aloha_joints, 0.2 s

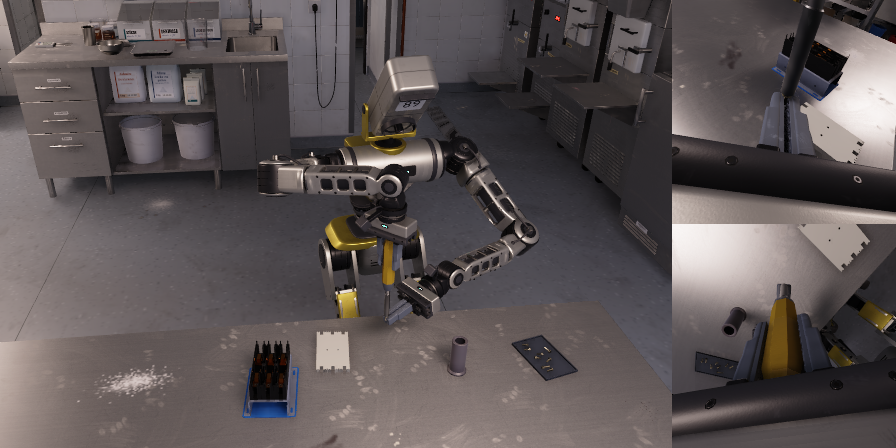R joints 116 34 -98 89 -69 98 109, 461 -149 1068, 0 0 -100, -80 -60 0, 28. L joints 53 23 -78 98 -130 14 6, 456 -139 899, 34 -91 -23, -94 -35 1, 3. Torso joints 369. Base. Camera 1615 -610 1864, -84 24 -49, 28 96 0
[0.920, 0.394, -1.362, 1.704, -2.261, 0.246, 0.101, 0.03, 2.024, 0.594, -1.704, 1.558, -1.197, 1.702, 1.897, 0.25, 0.369, 0.000, 0.000, 0.000]

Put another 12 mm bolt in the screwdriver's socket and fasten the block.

[0.920, 0.396, -1.362, 1.706, -2.261, 0.242, 0.101, 0.00, 2.009, 0.597, -1.684, 1.568, -1.215, 1.706, 1.734, 0.00, 0.369, 0.000, 0.000, 0.000]
